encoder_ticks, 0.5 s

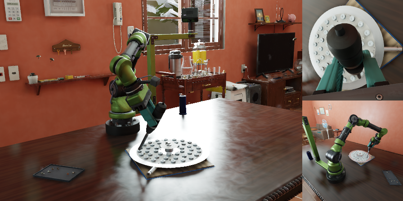R joints 2 38 -46 83 18 107 56, 440 -149 938, 15 47 -87, 59 -75 -30, 37. Camera 1256 -786 1228, -77 60 -21, 62 79 -3
2069,2485,1530,2988,2258,3262,2690,37

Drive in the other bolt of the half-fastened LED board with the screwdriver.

1979,2505,1435,3021,2357,3153,2917,0
